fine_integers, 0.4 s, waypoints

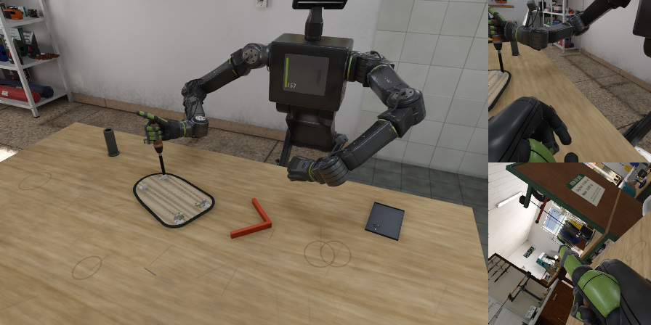R 543 -414 215, 99 7 14, 7 -100 5, 0, tips 65 95 80, 22 32 66, 5 29 59, -11 26 58, -29 44 73. L 409 89 108, -65 -3 -76, 12 98 -14, 3, tips 18 -34 106, 18 -60 108, 6 -43 74, -10 -40 66, -22 -39 59. Base. Camera 1330 255 728, -78 -32 -54, -38 93 0
54339,-41369,21502,-20373,-1252,-23613,0,6530,9529,7959,2164,3232,6609,550,2891,5940,-1070,2642,5821,-2856,4378,7330,40873,8922,10796,-2105,-24259,1239,267,1781,-3409,10623,1816,-6024,10800,622,-4328,7391,-1007,-4020,6570,-2159,-3913,5918,0,0,0

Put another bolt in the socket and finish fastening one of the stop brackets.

54265,-41269,21221,-20425,-1252,-23565,0,6415,9538,8059,2146,3349,6307,536,3245,5841,-1150,2855,5431,-2873,4395,7228,40861,8916,10802,-2109,-24260,1250,262,1789,-3479,10616,1810,-5960,10784,611,-4301,7390,-1008,-4032,6575,-2140,-3914,5887,11,7,1
